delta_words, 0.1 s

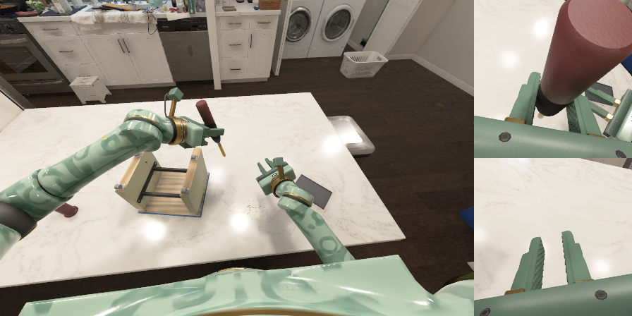R 99 503 358, -25 41 88, 86 -32 39, 22. L -64 357 382, 64 51 57, 73 -19 -65, 29. Base. Camera 680, 0 79 61, 100 0 0

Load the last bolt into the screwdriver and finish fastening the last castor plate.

R right 41 up 11 away 16 tipnear 8 ccw 5 tipleft 3 open 5 L left 40 up 11 away 5 tipaway 2 cw 15 tipleft 7 close 29 B500500500
